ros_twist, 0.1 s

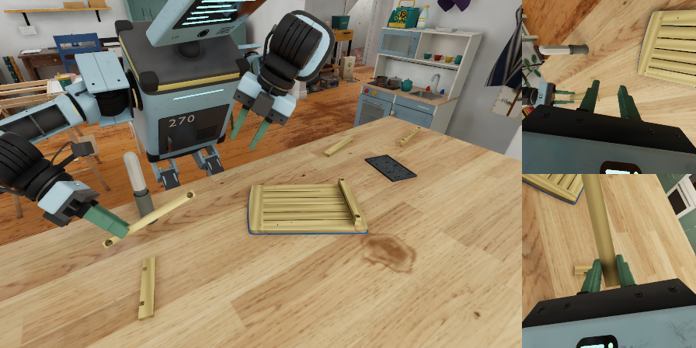R 569 -334 148, 51 56 -65, 84 -15 52, 27. L 562 -60 253, -29 -37 -88, 60 65 -47, 34. Base. Camera 1020 -321 506, -70 46 -55, 56 83 -1

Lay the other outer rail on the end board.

right_twist: {linear: {x: 0.005, y: 0.146, z: 0.052}, angular: {x: -0.04, y: -0.47, z: 0.61}}
right_gripper: {position: 0.015}
left_twist: {linear: {x: -0.003, y: -0.009, z: 0.004}, angular: {x: 0.00, y: 0.00, z: 0.00}}
left_gripper: {position: 0.034}
cmd_vel: {linear: {x: 0.000, y: 0.000}, angular: {z: 0.00}}
